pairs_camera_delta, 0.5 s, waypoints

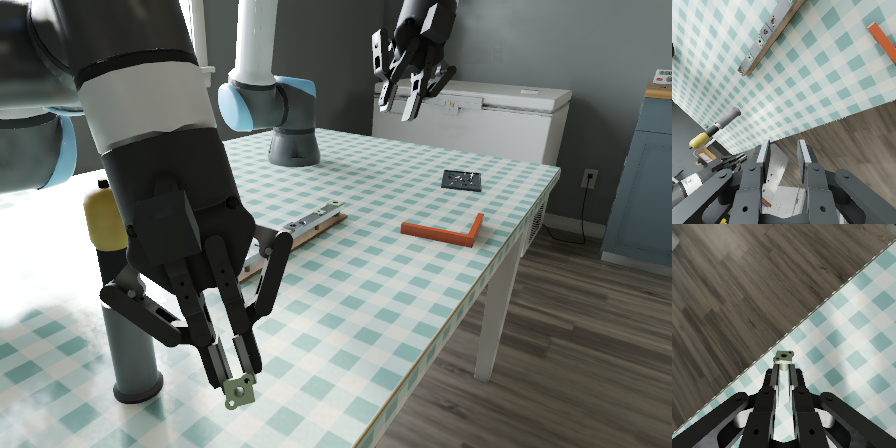R -74 89 314, 27 95 14, -94 29 -18, 10. L 92 -176 641, -30 95 -5, 88 30 37, 31. Camera 342, 3 -92 -39

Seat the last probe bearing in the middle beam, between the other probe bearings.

R: position x=+66 y=-63 z=+77 rotation rx=-9.9 ry=-25.4 rz=-18.6 grip=-3 | L: position x=-3 y=+15 z=-1 rotation rx=-0.2 ry=+0.1 rz=-0.1
